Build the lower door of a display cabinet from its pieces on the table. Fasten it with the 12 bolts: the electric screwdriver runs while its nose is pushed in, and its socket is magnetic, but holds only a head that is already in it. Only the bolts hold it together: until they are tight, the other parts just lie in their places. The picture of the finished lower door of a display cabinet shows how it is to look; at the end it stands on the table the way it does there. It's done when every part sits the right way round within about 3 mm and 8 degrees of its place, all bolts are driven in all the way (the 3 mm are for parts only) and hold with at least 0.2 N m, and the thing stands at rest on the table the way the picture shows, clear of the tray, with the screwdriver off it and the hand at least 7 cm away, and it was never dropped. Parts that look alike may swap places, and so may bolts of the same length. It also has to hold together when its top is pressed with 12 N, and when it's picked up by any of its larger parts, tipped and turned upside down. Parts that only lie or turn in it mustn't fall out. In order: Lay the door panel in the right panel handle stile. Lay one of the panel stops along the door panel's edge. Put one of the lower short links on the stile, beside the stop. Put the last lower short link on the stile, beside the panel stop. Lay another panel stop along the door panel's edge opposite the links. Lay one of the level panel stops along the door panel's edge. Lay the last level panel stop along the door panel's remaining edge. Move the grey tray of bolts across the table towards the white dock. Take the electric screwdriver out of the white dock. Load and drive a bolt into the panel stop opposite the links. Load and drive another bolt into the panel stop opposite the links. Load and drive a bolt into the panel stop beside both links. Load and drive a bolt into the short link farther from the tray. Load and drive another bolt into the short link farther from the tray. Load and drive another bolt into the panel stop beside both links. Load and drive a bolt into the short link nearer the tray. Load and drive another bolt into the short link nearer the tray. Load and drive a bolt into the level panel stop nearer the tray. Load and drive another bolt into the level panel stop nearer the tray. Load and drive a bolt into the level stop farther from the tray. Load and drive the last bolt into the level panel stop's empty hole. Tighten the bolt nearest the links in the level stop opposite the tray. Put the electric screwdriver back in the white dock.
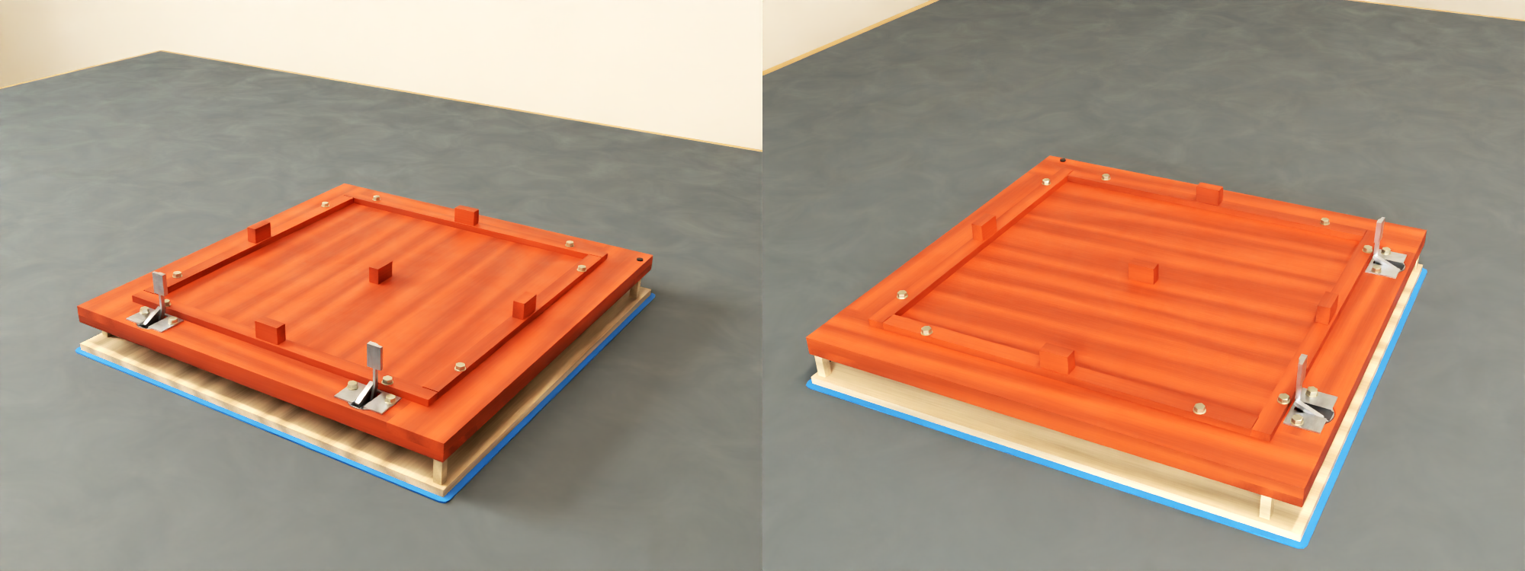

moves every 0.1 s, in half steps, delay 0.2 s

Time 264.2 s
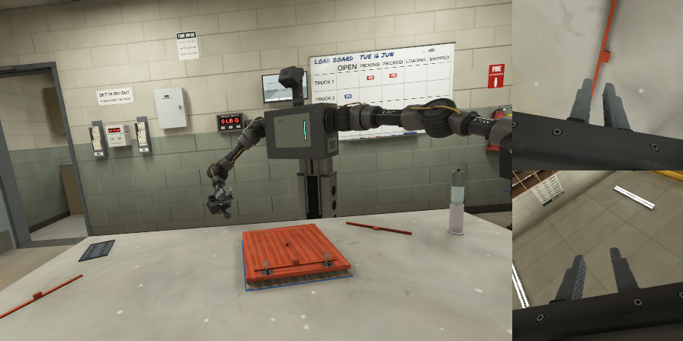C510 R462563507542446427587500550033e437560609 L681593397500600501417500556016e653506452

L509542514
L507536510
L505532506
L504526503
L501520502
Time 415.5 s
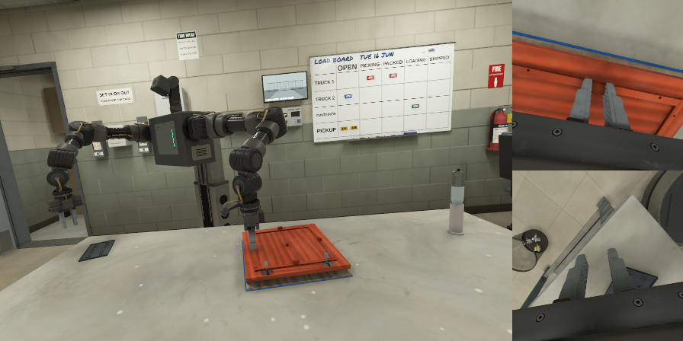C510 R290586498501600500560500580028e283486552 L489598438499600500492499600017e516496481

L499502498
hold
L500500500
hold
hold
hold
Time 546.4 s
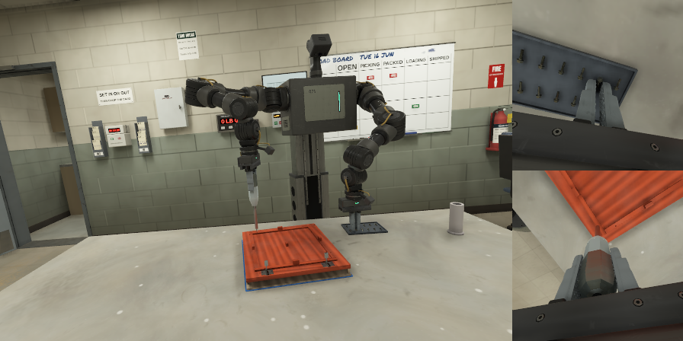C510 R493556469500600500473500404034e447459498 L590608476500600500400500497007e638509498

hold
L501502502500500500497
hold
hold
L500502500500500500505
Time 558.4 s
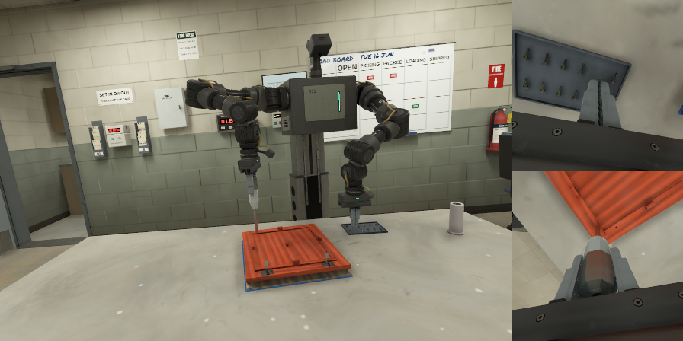C510 R493559469500600500473500404034e447461497 L589602475497600498400497500002e641507497

L463472469469548552500
L459476464458556560500
R502506499 L458478462448558562500
L460476462437554563500
L460472462431550564500
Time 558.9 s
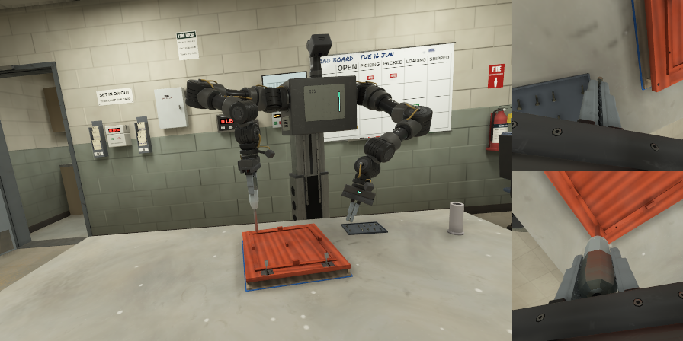C510 R493559469500600500473500404034e447461497 L580594467448583481422463550002e668509500

L462472463424542560500
L466470461421534557500
R500506500 L469474468426524550500
L475478476437516541500
L483484484453510531500
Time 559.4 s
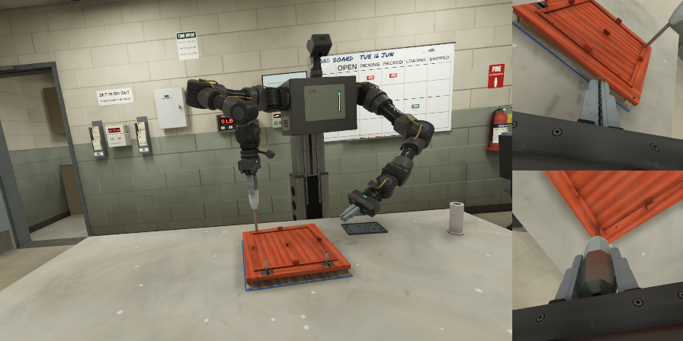C510 R493559469500600500473500404034e447461497 L571588458411535470461477589002e673522510

L490490489470506521500
L495496494483502510500
hold
R501504502
R501506502
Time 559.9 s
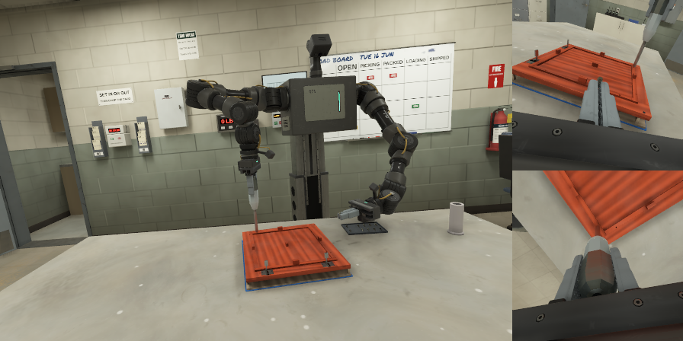C510 R493559469500600500473500404034e447461497 L568584455405507470470500595002e661534517

hold
hold
hold
hold
hold
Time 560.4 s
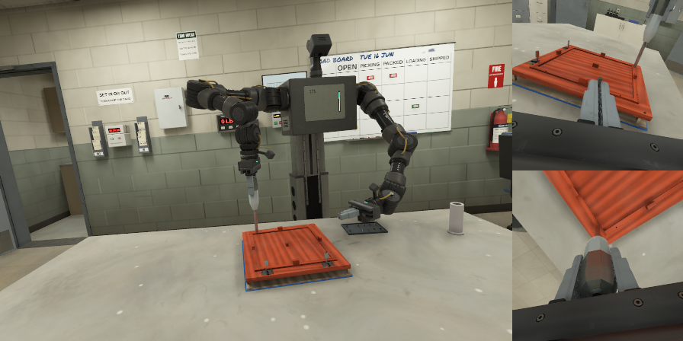C510 R493559469500600499473499404034e447461497 L568584455405507470470500595002e661534517

hold
Re497512504
R500506500
hold
hold
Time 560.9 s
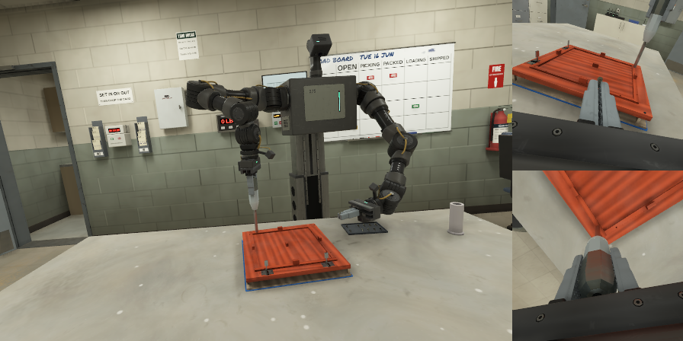C510 R493560469500600500473500404034e447462497 L568584455405507470470500595002e660534517

hold
L500500500
hold
hold
hold
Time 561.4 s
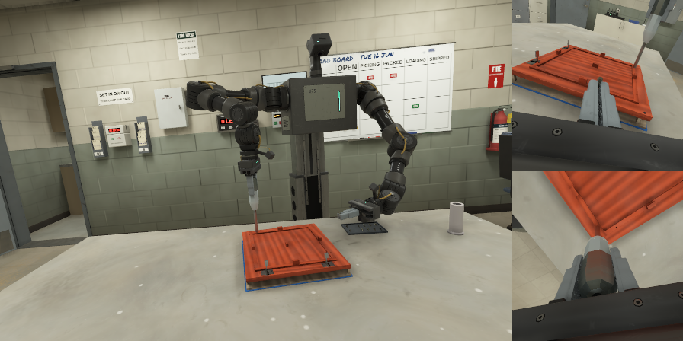C510 R493560469500600500473500404034e447463497 L568584455405507470470500595002e660534517

R503506501
hold
hold
R501506502
hold
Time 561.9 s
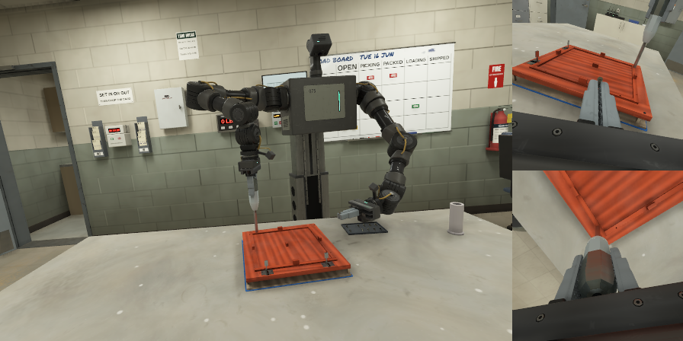C510 R493560469500600500473500404034e447463497 L568584455405507470470500595002e660534517

hold
R500506500
hold
hold
hold
hold
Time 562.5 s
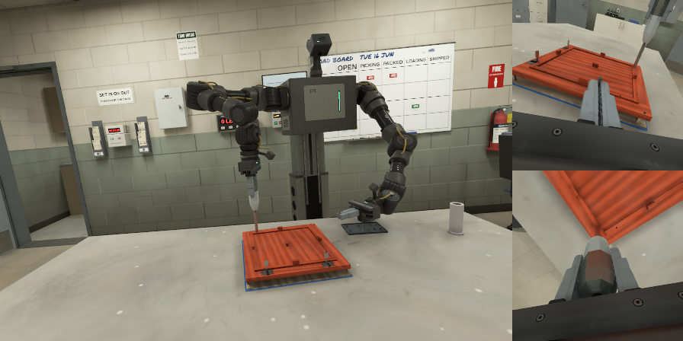C510 R493560469500600500473500404034e447463497 L568584455405507470470500595002e660534517

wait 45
R500504500
R500500500
R500492500
R500478500
R500462500
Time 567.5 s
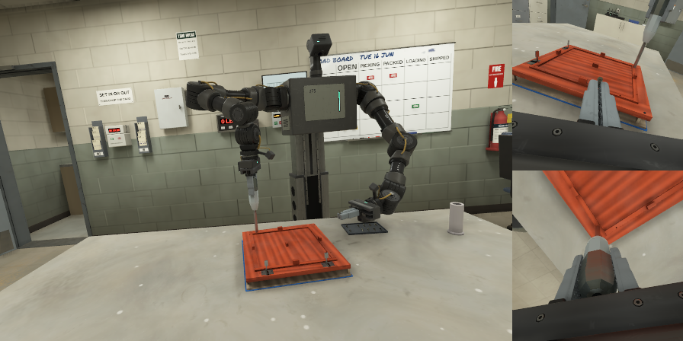C510 R493559469500600500473500404034e447462498 L568584455405507470470500595002e660534517

R504444500
R513442500
R533446495
R557454489
R582466486
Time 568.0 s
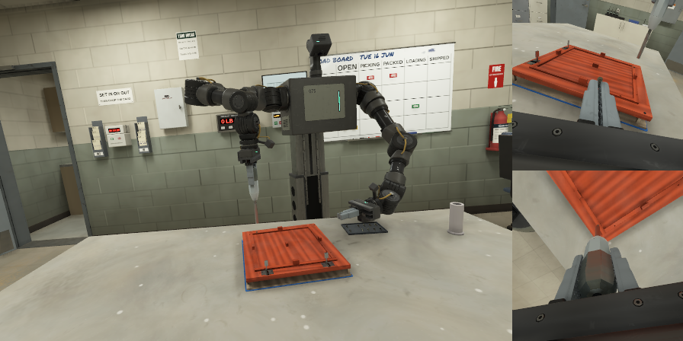C510 R494549469501600499472499404034e446459499 L568584455405507470470500595002e660534517

R601474483e576468426
R607480483e590458424 Le501502497
R604480482
R602482482
R606482481e600478444
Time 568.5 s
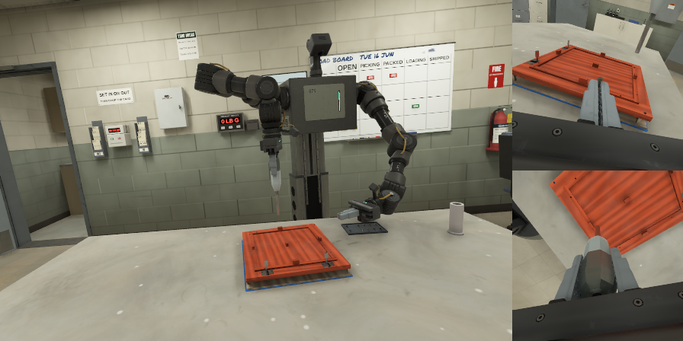C510 R520541464500600499473499404034e466449481 L568585455405507470470500595002e661534517

R608482480
R610478479
R610478481
R609480482e603484471
R602480482
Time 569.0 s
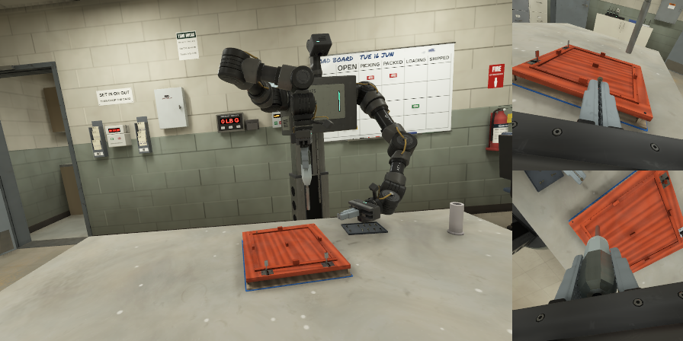C510 R545537460500600500473500404034e486445470 L568584455405507470470500595002e660534517

R590480484
R567484488
R541490494
R519494498
hold
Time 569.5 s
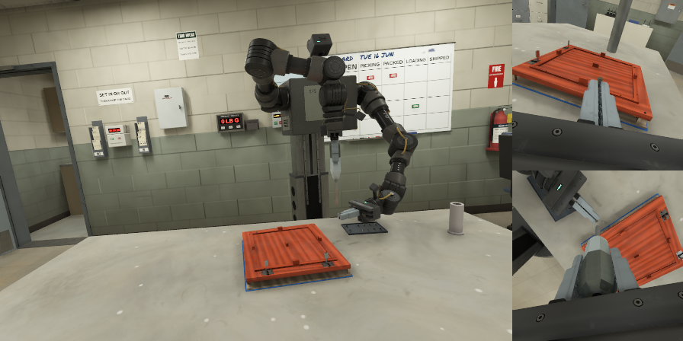C510 R567533456500600500473500404034e510443465 L568584455405507470470500595002e661534517

R498498501
hold
hold
hold
hold
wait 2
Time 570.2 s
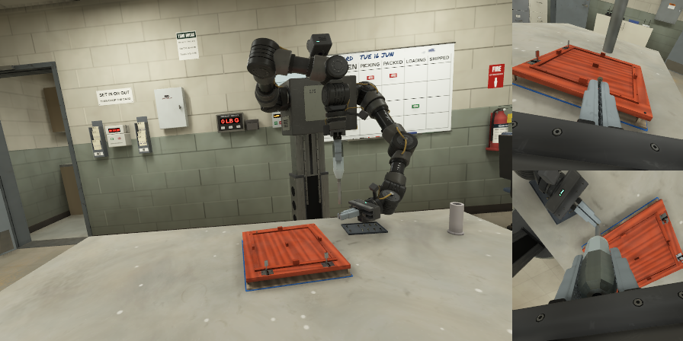C510 R569533455501600499473500404034e512443465 L568584455405507470470500595002e661534517

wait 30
R500500500
R498510501
R498522501
R498532501
R500534500
R501528502
R500518500e505508497
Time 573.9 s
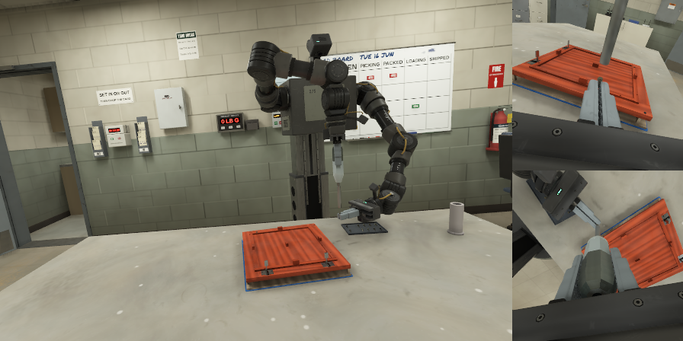C510 R568538455501600499473500404034e512446464 L568584455405507470470500595002e661534517

R499510503
R499506503
R499508503
R500508500 L500494500499500503500
R500508500
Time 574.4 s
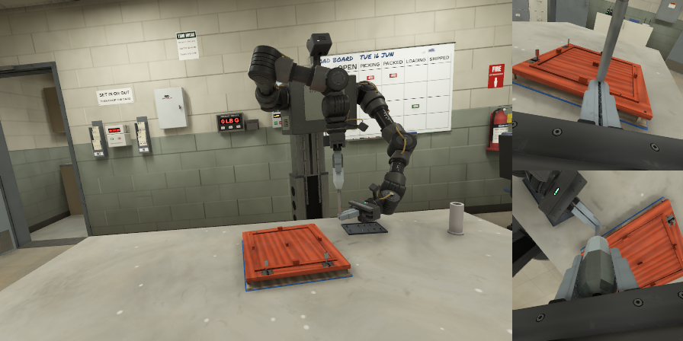C510 R568543455501600499473500404034e513449463 L568585455405508470470500595002e660533517

hold
R498502501
R498498501
R500496500
R500494500 L500496500500500500505
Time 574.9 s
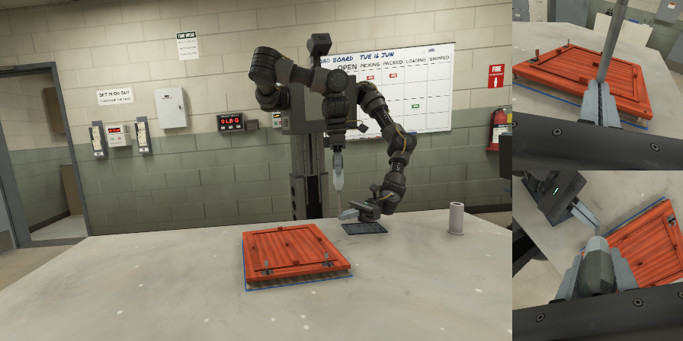C510 R568543455501600500473500404034e513449463 L568585455405507470470500595002e660533517

hold
hold
L501500502499500503500
hold
hold
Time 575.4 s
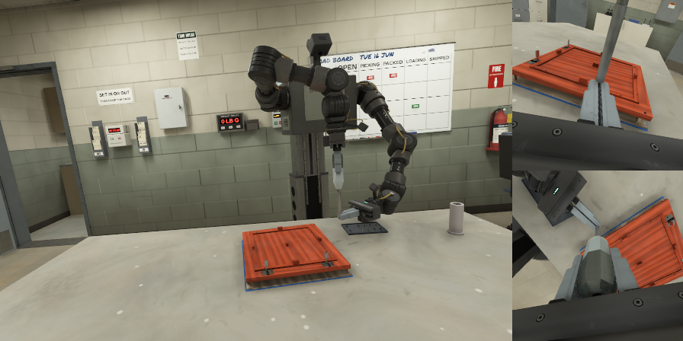C510 R568543455501600499473500404034e512449463 L568584455405507470470500595002e660533517

hold
L501498502
hold
L501498502500500500500
hold
hold
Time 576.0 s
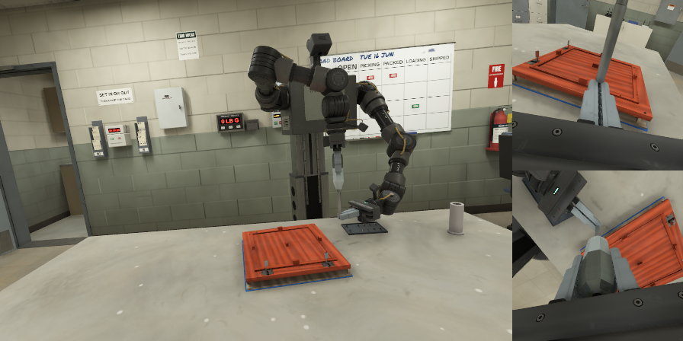C510 R568543455501600500473500404034e512449463 L568584455405506470470500595002e660534517

hold
hold
hold
hold
hold
hold
hold
hold
hold
hold
hold
L500498500
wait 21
L499500503500500500514
L499500503500500500506
hold
L500498500
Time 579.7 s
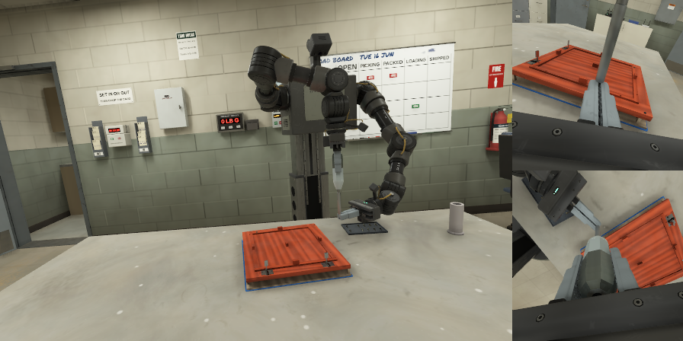C510 R568543455501600500473500404034e512449463 L568585455405507470470500595002e660534517

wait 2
L503500501
R501494502 L508498503
R499492503 L516498506502500499500
R490486507 L526500508511498499500
R476486516 L532502511524496500500
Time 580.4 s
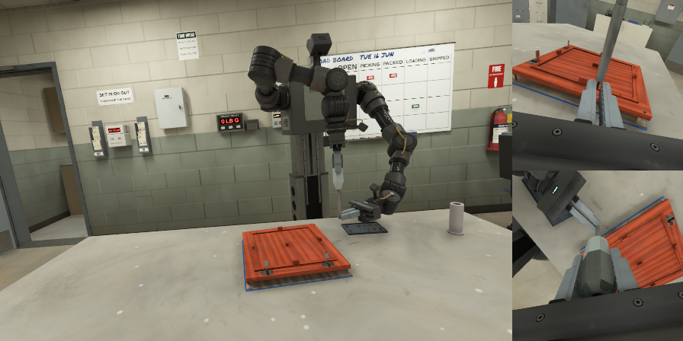C510 R568542455501600499473500404034e512449463 L569584455405507470470500595006e662533517

R455496530 L532502511542494500500
R434508542 L529502510559490499500
R417518553e425508515 L527506510581484497500
R411524555503500501500 L522508509594478498500
R415524554 L520508510600472497500
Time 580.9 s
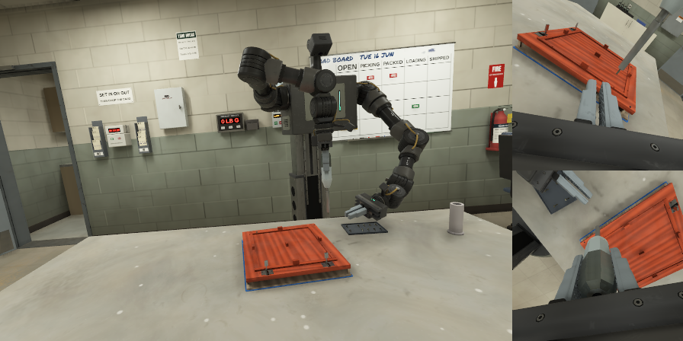C510 R555543463501600499473499404034e499449466 L577585458408521468462460583006e675529517

R427520546 L520508510599466495500
R447514532 L520508510598460496500
R466510521 L519508513595454495500
R485504510 L519508513592448494500e507484488
L523508511590442493500
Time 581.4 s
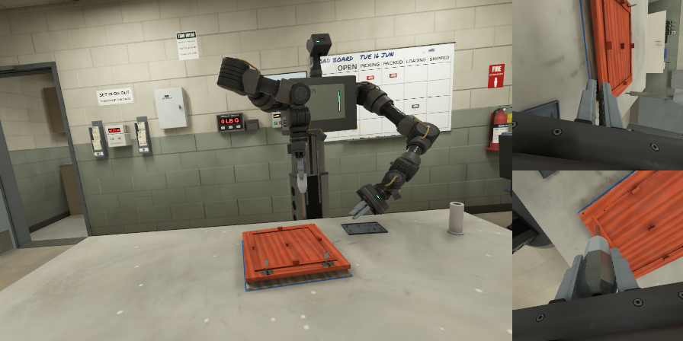C510 R538548473501600500473500404034e484453470 L582588461419551472445417508006e683524516

L523506511584438491500
L523506511582432490500
L521506512579426489500
L521506512574422487500
L521504512568420485500
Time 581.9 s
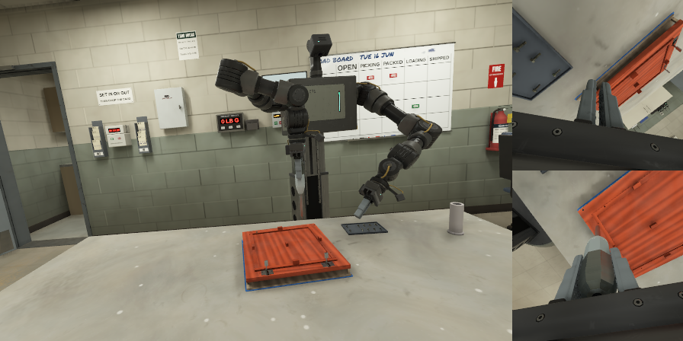C510 R538549474500600500473500404034e483454470 L588590463438575478463447424006e681522513

L523504511563416483500
L523506511559412483500e452494478
L521506512553408481500
L521504512545406479500e444488476
L520504515542404476500e444464462
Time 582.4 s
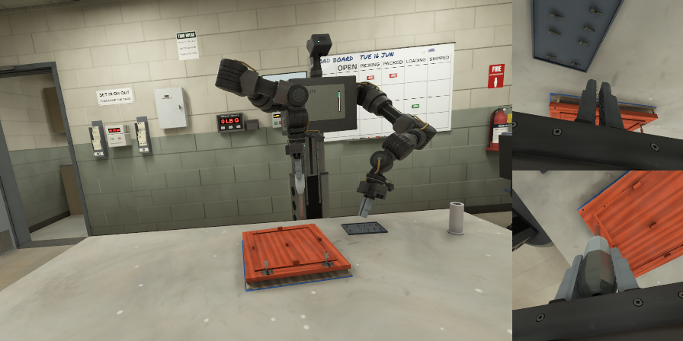C510 R538549473500600500473500404034e483454470 L594591466461591486522494403006e673522509

L521504512535404475500e447440450
L521504512530404475500e446430451
L520510510522414476500e446442461
L516518510515430480500e448460474
L511524508510452484500e457478485
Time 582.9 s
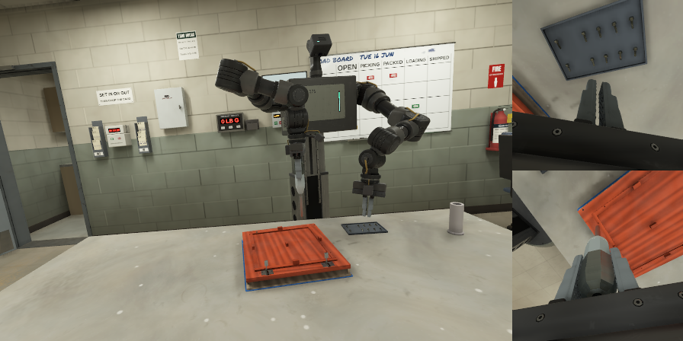C510 R538549473500600500473500404034e483453470 L599592469491600496591506460006e658509498

L507526506506468490500e467488491
L504522503503484496500
L500518500e488496499
L500510500500500500500
hold
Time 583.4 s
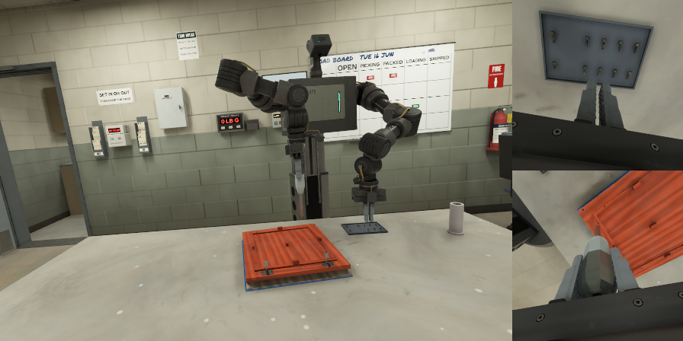C510 R538549473500600500473500404034e483454470 L601598470500600500599500485006e650506496

hold
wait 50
R500500500 L500502500
R500506500 L500508500
R502516499 L500518500
R502524499 L502530499
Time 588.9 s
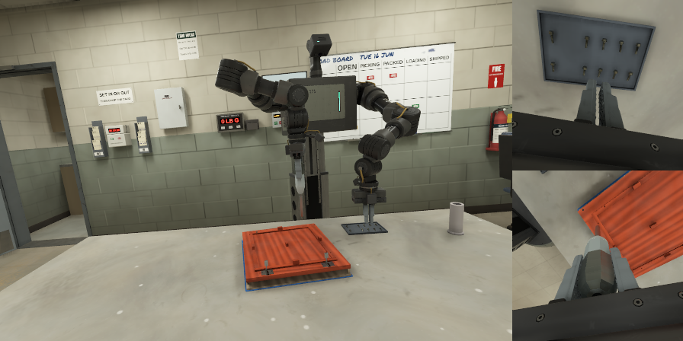C510 R538549473500600500473500404034e483454470 L601599470500600500599500485006e650506496

R502524499e508514494 L502536499500498500500
R502518499 L502532499e489516510
R500510500 L503522501
R499506503 L502516504
L500504500
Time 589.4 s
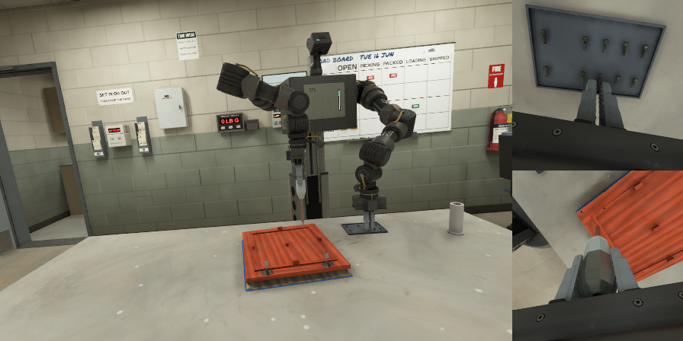C510 R538554473500600500473500404034e484457469 L601606469500600500599500486006e647508498

L501504502
L501502502500500500497
hold
hold
L501502502500500500505
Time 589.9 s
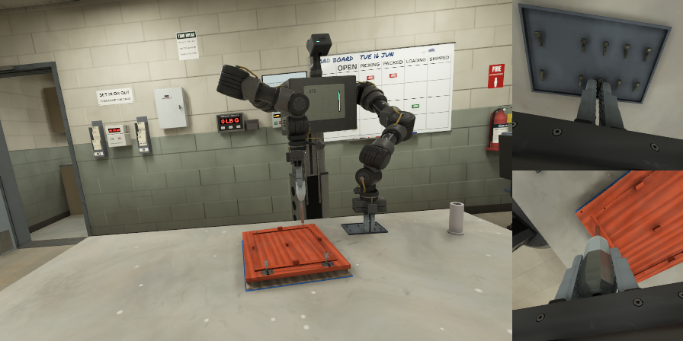C510 R538555473500600500473500404034e484459469 L601608470500600500599500486006e647510498

L501502502500500500505
hold
hold
hold
hold
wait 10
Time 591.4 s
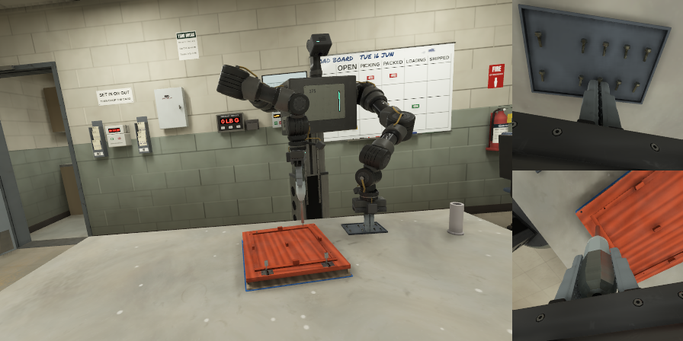C510 R538555473500600500473500404034e484459469 L601608470500600500599500486002e647510498

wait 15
R500500500
hold
R501502502
R501502502
R500502500
R500502500
R500502500
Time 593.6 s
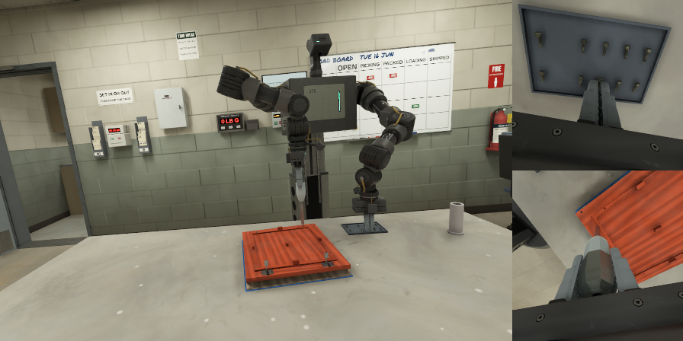C510 R538556473500600500473500404034e484459469 L601608470500600500599500486002e647510498

R500502500
R500502500
hold
R501500502
R501502502
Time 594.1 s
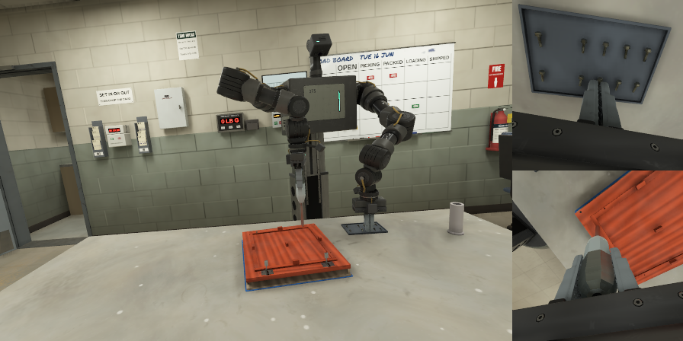C510 R538558473500600500473500404034e484460469 L601608470500600500599500486002e647510498

R501502502
R500502500
R500498500 L500500500
hold
hold
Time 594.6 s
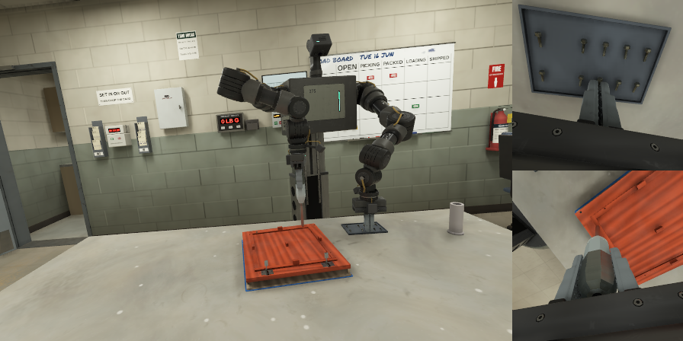C510 R538558473500600500473500404034e484461469 L601608470500600500599500486002e647510498

hold
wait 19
L501498502
R500500500 L500492500
R500502500 L500486500
R500506500 L500474500498504501500
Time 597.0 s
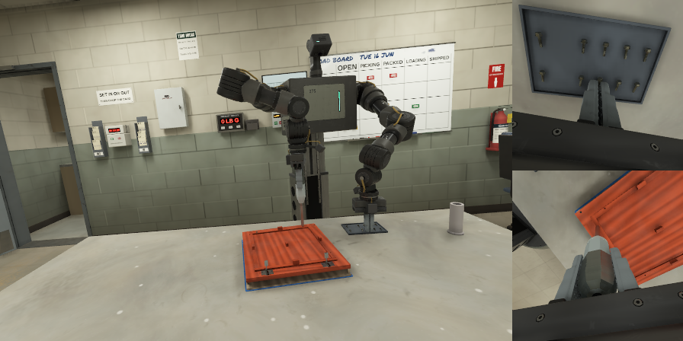C510 R538558473500600500473500404034e484461469 L601607470500600500599500486002e647510498

L497466499497510504500
R500506500 L493464494497524508500
R502506499 L488466493494540512500
R500506500 L482474491488558517500
R500506500 L476482491483574521500
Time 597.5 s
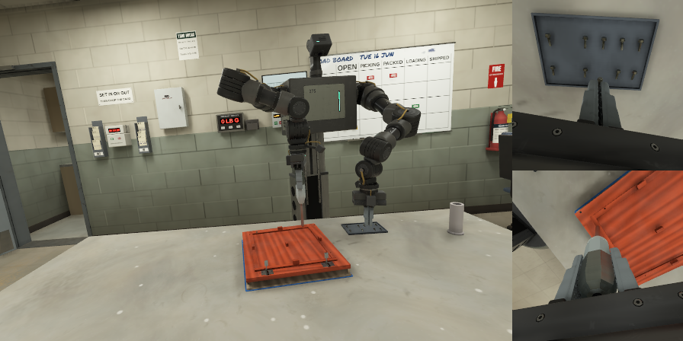C510 R538559473500600500473500404034e484461469 L600599469495600497595504469002e653506496

L473488489476586525500e549482497
L472490487472592524500
R500506500 L472492487465592523500
L472492487460590523500
L472494487454590520500e537490503
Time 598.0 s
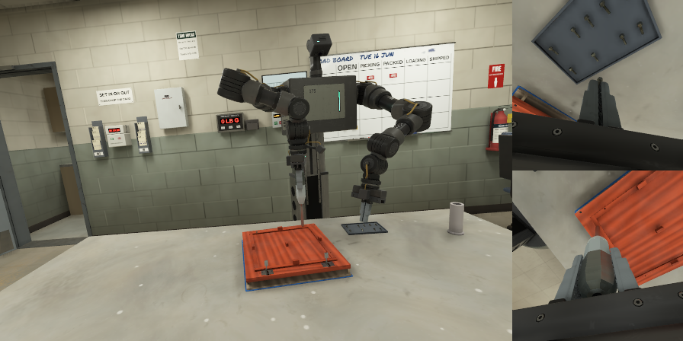C510 R538559473500600500473500404034e484461469 L593596466470595489547504412002e664502496

L472492487449586518500
L470492488444584518500
L472492487440582518500
L472490487434576516500e512502506
L473490486431572513500
